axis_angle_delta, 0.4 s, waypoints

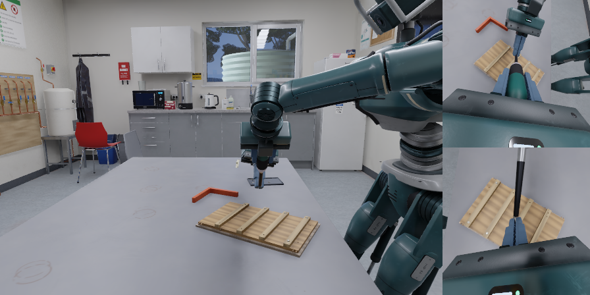R 473 101 125, 4 61 -79, 96 20 21, 2. L 474 228 238, -1 -71 -70, -100 1 0, 30. Base. Camera 529 948 404, 7 -98 -19, -100 -7 -1

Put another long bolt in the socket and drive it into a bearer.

right position: 0.0 0.0 0.2; rotation: 0.91 -0.41 0.02 0.1; gripper: 0.0
left position: -0.4 -0.2 -0.2; rotation: -0.99 -0.11 -0.02 0.2; gripper: 0.0
base: 0.0 0.0 0.0
